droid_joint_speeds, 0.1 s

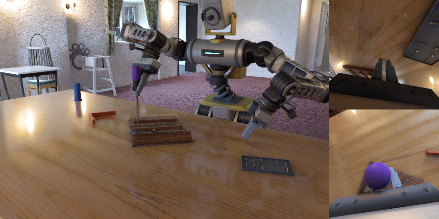R joints 111 27 -104 100 77 -80 86, 528 -98 951, 49 -10 -86, -19 -98 0, 29. L joints 38 61 -30 93 96 -93 -48, 433 311 825, -1 -49 -87, 93 32 -19, 11. Torso joints 312. Base. Camera 1312 636 1151, -77 -59 -26, -61 79 0

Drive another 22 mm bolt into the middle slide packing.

[0.00, 0.00, 0.00, 0.01, 0.00, 0.00, 0.01, 1.00, 0.15, 0.04, -0.11, -0.11, -0.34, -0.18, -1.40, 0.90, 0.000, 0.000, 0.000, 0.00]
